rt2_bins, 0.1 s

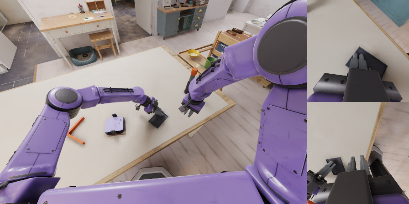R 427 -225 111, 1 0 -100, -70 -71 0, 16. L 491 -86 21, -23 -68 -70, -95 32 0, 6. Base. Camera 123 -6 652, 59 -5 -80, -8 -100 0

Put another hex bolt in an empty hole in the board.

0 128 128 128 128 128 128 211 128 128 132 128 128 128 255 128 128 128
